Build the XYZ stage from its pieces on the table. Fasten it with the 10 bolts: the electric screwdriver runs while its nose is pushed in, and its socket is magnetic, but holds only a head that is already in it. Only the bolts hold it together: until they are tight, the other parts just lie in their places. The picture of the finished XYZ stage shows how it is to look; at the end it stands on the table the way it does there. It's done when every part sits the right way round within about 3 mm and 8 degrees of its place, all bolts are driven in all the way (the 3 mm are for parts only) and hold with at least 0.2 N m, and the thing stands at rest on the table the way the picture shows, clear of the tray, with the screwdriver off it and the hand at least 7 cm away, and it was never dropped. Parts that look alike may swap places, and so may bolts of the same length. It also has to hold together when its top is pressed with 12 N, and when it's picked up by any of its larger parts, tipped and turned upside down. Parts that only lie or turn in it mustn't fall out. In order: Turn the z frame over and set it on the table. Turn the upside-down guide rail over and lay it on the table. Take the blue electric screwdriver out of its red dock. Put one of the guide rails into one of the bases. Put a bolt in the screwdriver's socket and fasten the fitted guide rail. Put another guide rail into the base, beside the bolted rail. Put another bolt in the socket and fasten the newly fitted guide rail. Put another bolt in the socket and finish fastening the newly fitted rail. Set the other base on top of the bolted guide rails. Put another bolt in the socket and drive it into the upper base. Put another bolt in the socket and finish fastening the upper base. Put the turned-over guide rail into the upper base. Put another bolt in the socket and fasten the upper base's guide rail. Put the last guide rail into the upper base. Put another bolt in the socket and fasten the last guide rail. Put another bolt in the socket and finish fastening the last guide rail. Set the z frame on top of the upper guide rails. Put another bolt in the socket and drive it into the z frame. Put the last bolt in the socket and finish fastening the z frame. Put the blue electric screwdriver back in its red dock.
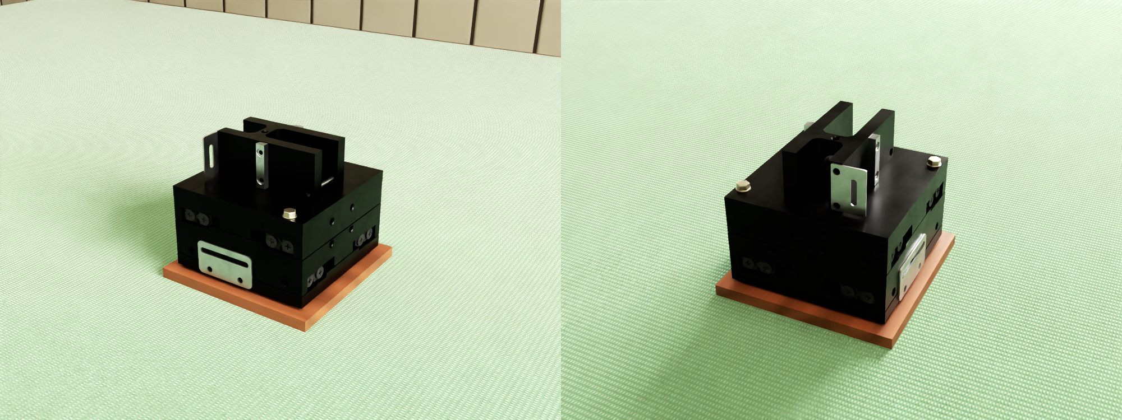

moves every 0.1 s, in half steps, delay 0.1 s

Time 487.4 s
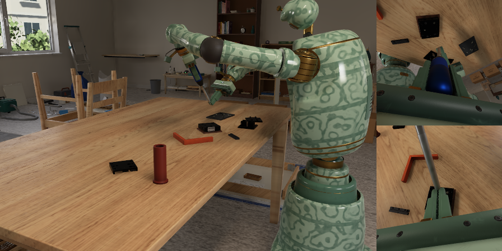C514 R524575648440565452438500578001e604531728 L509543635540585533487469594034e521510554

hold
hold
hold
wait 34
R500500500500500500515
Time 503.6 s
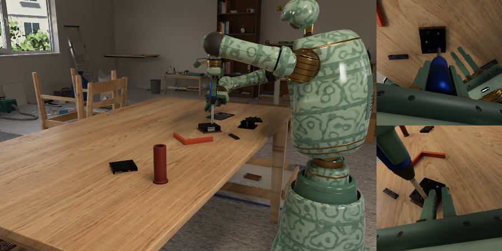C514 R521586659452547426416501555011e613550730 L527566649498600500494500600034e524506578

L500516500
hold
hold
L500516500
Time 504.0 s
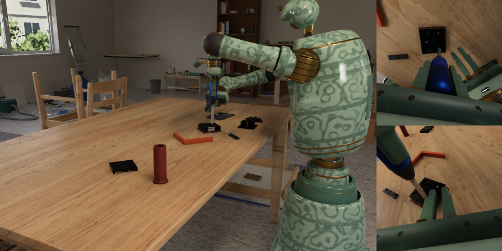C514 R521586659452547426416501555011e613550730 L527566649498600500494500600034e524506578

hold
L500516500
hold
L500518500
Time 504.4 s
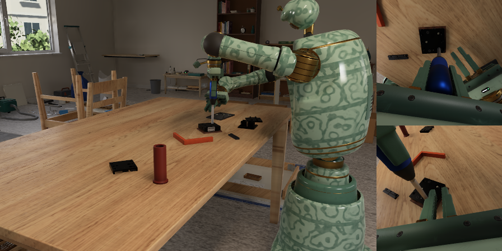C514 R521586659452547426416501555011e613550730 L527566649498600500494500600034e524506578

hold
hold
hold
hold
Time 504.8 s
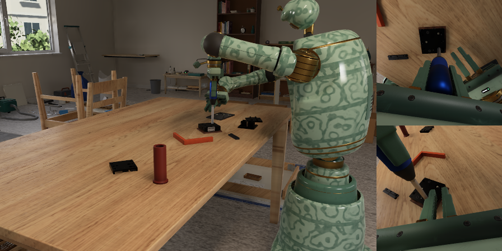C514 R521586659452547426416501555011e613550730 L527566649498600500494500600034e524506578

hold
hold
hold
hold
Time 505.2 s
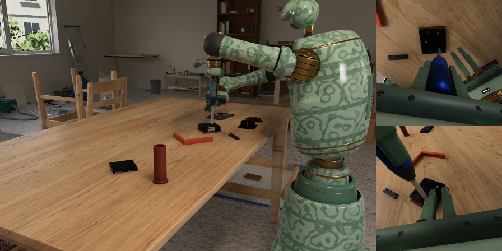C514 R521586659452547426416501555011e613550730 L527566649498600500494500600034e524506578

hold
L500516500
hold
L500518500
